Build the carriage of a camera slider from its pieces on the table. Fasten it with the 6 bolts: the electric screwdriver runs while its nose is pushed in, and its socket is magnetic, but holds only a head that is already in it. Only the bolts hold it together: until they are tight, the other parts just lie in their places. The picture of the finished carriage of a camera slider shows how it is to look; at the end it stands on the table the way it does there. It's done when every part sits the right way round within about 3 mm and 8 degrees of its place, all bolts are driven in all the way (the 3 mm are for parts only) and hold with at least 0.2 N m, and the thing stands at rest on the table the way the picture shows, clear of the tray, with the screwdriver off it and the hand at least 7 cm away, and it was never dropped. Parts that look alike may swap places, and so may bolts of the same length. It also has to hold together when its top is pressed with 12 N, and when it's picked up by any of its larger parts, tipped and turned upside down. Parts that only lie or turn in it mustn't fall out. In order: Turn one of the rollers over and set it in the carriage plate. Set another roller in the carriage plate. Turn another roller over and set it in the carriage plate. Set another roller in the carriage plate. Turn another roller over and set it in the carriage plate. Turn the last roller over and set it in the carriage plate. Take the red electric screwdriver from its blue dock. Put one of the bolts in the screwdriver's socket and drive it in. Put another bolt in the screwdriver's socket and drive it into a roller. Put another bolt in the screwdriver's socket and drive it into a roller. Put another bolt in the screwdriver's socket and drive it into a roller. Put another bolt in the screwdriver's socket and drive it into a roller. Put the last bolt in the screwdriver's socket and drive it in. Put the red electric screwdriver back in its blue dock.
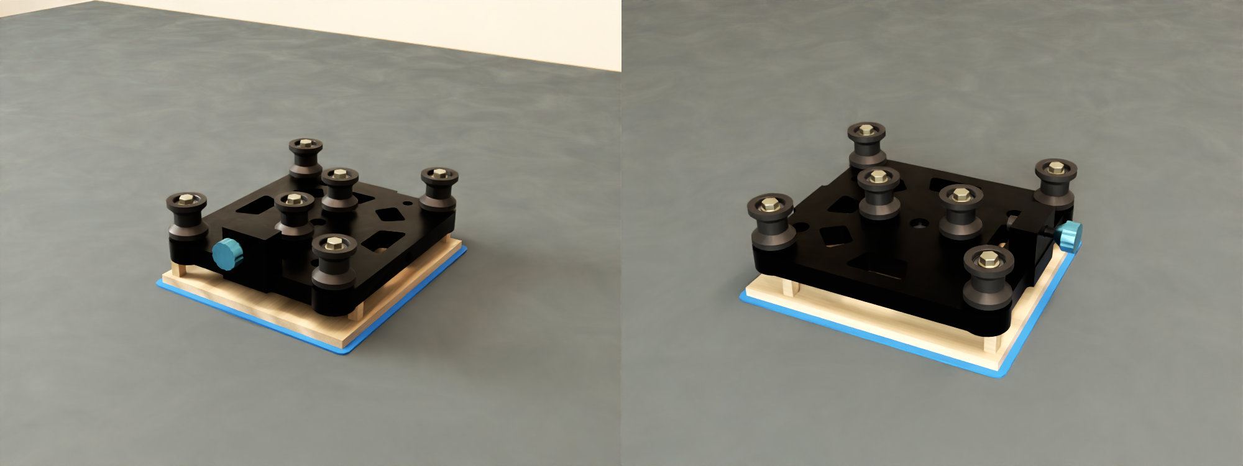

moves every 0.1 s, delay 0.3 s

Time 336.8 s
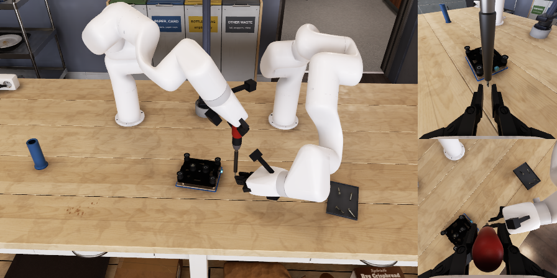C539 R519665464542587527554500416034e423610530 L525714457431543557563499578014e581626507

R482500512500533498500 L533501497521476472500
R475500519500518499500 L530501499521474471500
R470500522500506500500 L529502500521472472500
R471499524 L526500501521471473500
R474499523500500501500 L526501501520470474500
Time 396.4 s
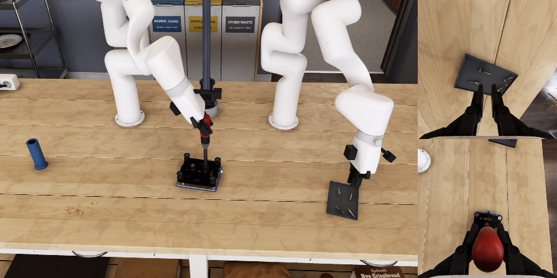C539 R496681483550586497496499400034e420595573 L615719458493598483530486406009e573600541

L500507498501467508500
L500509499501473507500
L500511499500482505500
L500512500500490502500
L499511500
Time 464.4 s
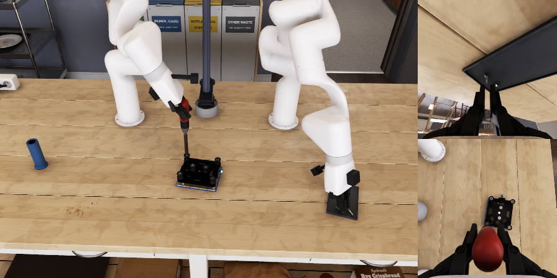C539 R479677499550586498496500400034e420600600 L604727442521594474578500562008e563606531

hold
hold
hold
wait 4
R500500500
R500501500
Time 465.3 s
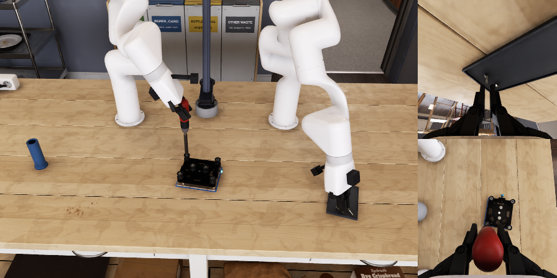C539 R479677499550586498496499400034e420600600 L604727442521594474578500562008e563606531

R500502500
R500502500
R500502499
R500501499
hold
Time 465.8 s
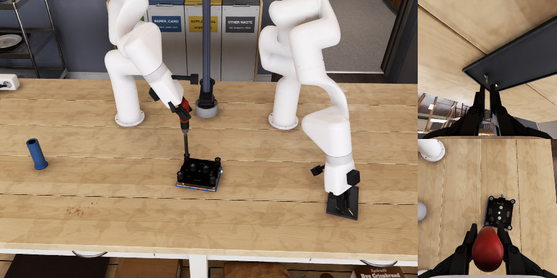C539 R479678499550586498496499400034e420600600 L604727442521594474578500562008e563606531

R500500499
hold
R500500500
R500500501
R499500502
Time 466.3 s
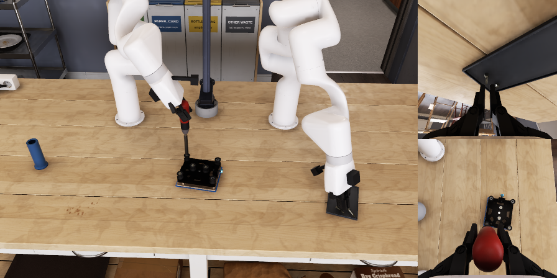C539 R479678498550586498496500400034e420600599 L604727442521594474578500562008e563606531

hold
hold
hold
hold
hold
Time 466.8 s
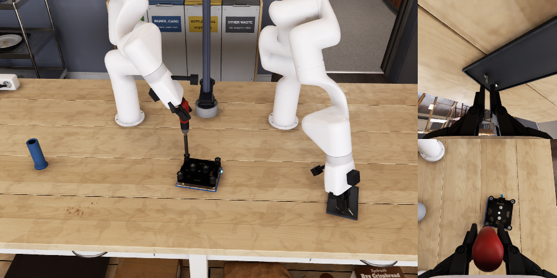C539 R479678499551586497496499400034e420600600 L604727442521594474578500562008e563606531

R500501500
R500503500
R500505500
R499506501
hold
R499505502
R500506502
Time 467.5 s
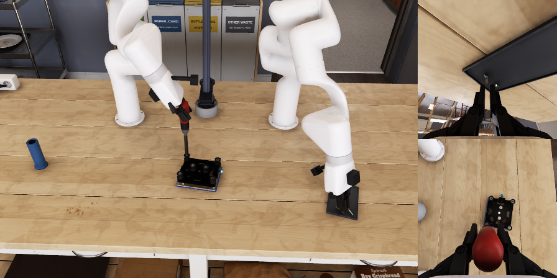C539 R479679499551586498496499400034e420600600 L604727442521594474578500562008e563606531

hold
R500506501
hold
hold
hold
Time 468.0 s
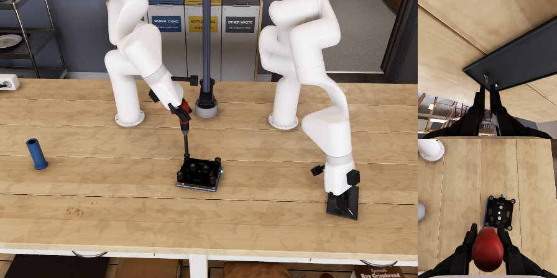C539 R479679499551586497496499400034e420600600 L604727442521594474578500562008e563606531

hold
hold
hold
Re494498497
R499506502
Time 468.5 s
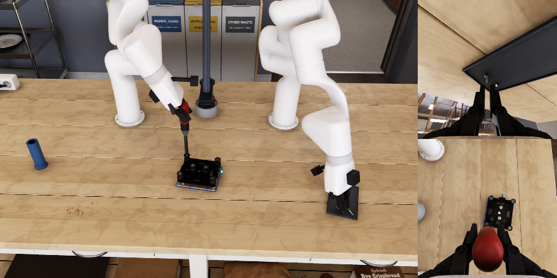C539 R479679499551586497496499400034e420600600 L604727442521594474578500562008e563606531

hold
hold
R500505501
R500506501
hold
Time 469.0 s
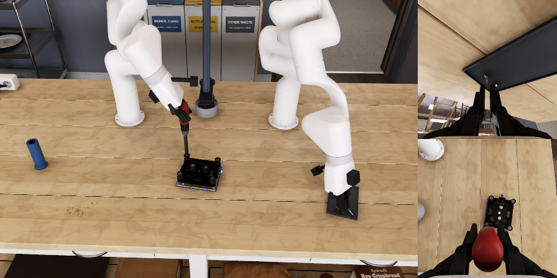C539 R479680499551586497496499400034e419600599 L604727442521594474578500562008e563606531

hold
R500506502 L500501500499500500500e504499500
L500503499497501498500
L500505499496501497500
L499506499496501496500
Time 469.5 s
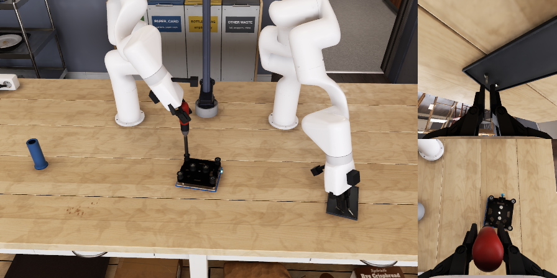C539 R479680499551586497496499400034e419600599 L604727442521594474578500562008e564606531

R499506501 L501505498495501496500
L500506499496501498500
L500505500e505501496
L500504500
R500506502 L499504500
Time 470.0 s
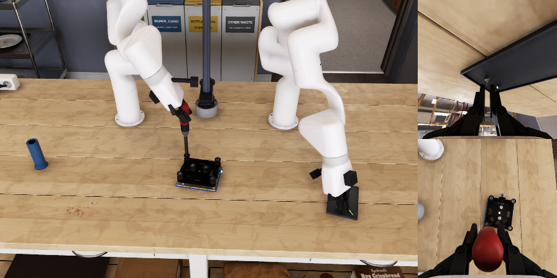C539 R479680499551586497496499400034e419600599 L604730442526591467579500561008e562608528

L499505500
L500500500
hold
hold
hold
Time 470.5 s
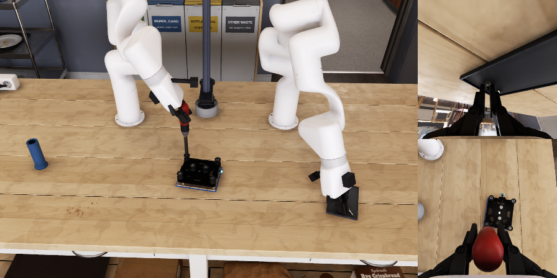C539 R479681499551586497496499400034e419600599 L603731441526590465579501561008e563608527

hold
R499505501
hold
L500500500501500501500
R500506501 L500501501505500504500
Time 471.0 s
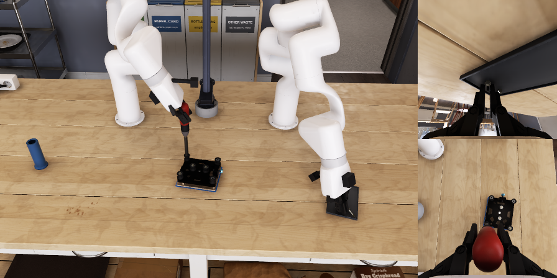C539 R479681499551586497496499400034e419600599 L603731442526590466579501561008e563608527

L500501501508500505500e517496502
hold
R499506502 L499500501502501501500
hold
L501500500500500501492
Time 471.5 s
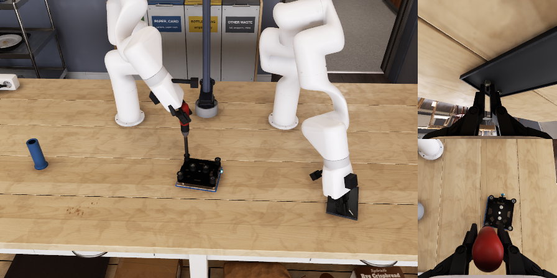C539 R479681499551586497496499400034e419599598 L604731442522594472579500561008e568607528

L500500500
hold
hold
hold
hold
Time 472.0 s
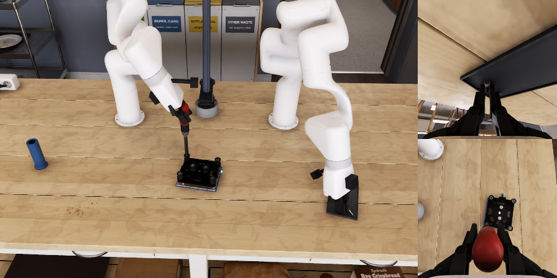C539 R479681499551586497496499400034e419600599 L603731442520594473580500560003e569607528

hold
hold
hold
hold
hold
hold
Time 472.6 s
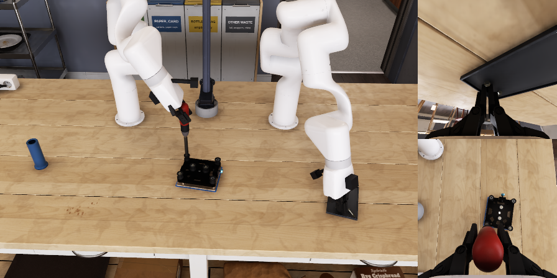C539 R479681499551586497496499400034e419600599 L603731442520594473580500560003e569607528

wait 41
R500505502 L500498500
R500498502 L500490500
R500490502 L498481501
R502479500 L489473504500497504500
R505467495 L477470507501495509500
R513467487 L466476510503491517500
R521477481 L457486513506487524500
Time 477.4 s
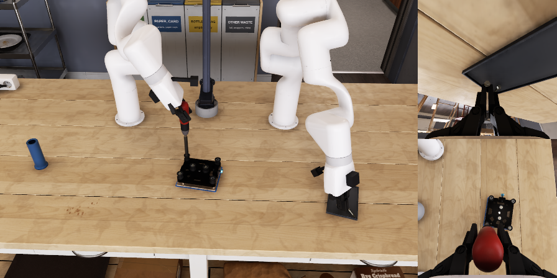C539 R479679499551586497496499400034e419600600 L602726442520594473579501561003e569603534

R527485476 L454493514509484528500
R529490473 L453496513511482530500
R531494473 L454498513514481532500
R531494473 L454498512516482532500e497504489
R531494473 L454498512519483532500
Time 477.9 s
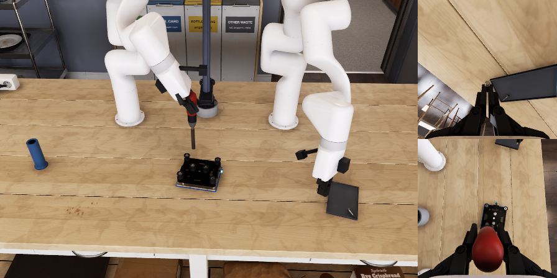C539 R489666490550587498496500400034e420597587 L582717448488598482559521578003e574599544

R531495473 L454498512521484531500
R530495473 L456498511523485529500
R529495475 L455498511525487527500
R527494477 L453498512526489526500
R523495480 L455498512524491523500
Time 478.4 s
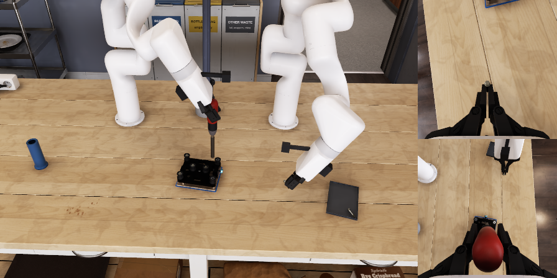C539 R505664476550587498496500400034e420596564 L558716455440580500518513598003e573602536

R518496482 L457498510520494518500
R515497486 L461498506516496514500
R511497490 L467498503510498509500
R508497494 L473499503505499504500
R504498497 L479498501
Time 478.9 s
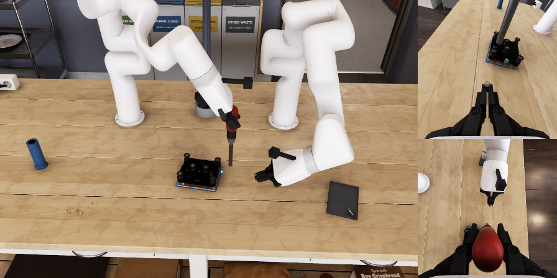C539 R518662464550587498496500400034e421601547 L534714461413547515503475597003e572609524

L487499501
L494500501
hold
L500500500
hold
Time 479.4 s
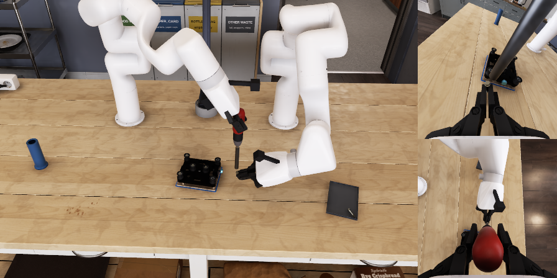C539 R521661462550586498496500400034e421602545 L523714462410541517504469595003e570610524

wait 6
R500502500
R500505499
R499508500 L500499500
R499507500
R500504500 L501499500
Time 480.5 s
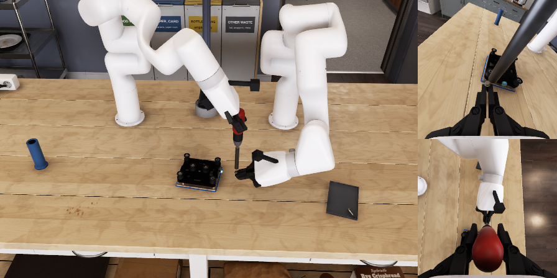C539 R521663462550586498496500400034e421602544 L523714462410541517504469595003e570610524

R500502500 L501500500501500501500
R500502500501500500500 L501499501
L500499502500500500500
L500498503
L500499503498500500500
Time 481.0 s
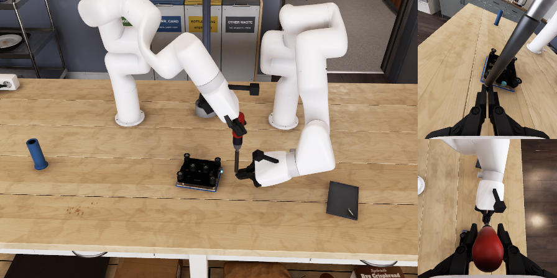C539 R521665462551586498496500400034e421602544 L523714462410540517504468595003e570610523

L500500501493500501500
L499499499487500501500
L500499498484500501500
L500499497484500501500
L500499497487500501500
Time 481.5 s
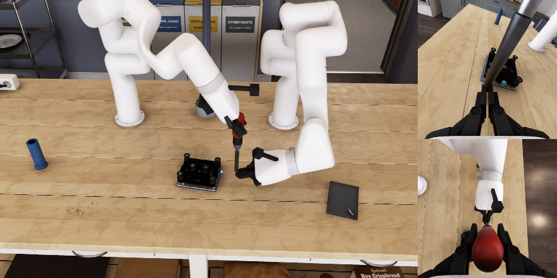C539 R521665462551586499496501400034e421602543 L523714463410542513503477597003e570608526

L500498497490500501500
L500499499494500501500
hold
hold
hold
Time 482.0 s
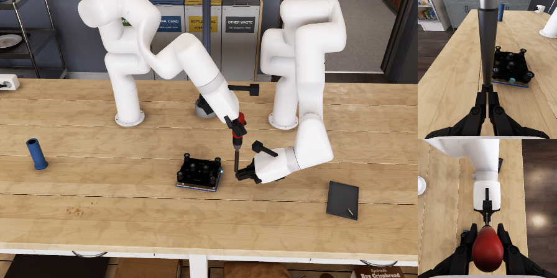C539 R520665462551586499496501400034e421602544 L523714462410542504504499600003e571606529

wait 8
R500500500499498500500 L500498499500503500500
R500500500499494500500 L500498499500506500500
R500500500500489500500 L500499499500510501500
R500501500500485500500 L500500499501513501500e495512484
R500500500500483500500 L500499498500515500500
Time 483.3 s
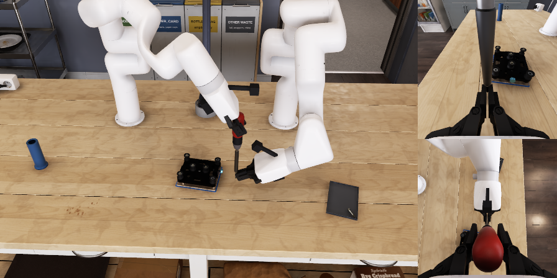C539 R521664462550586500500500400034e421602543 L523714461410543507508500600003e570607528

R500499500500482500500 L499499498500516500500
R499501500501482499500 L500500498500516501500
R499500500501483499500 L500500499501516501500
R500499500500483499500 L500500498500516500500
R500498500500482500500 L500500498500515500500
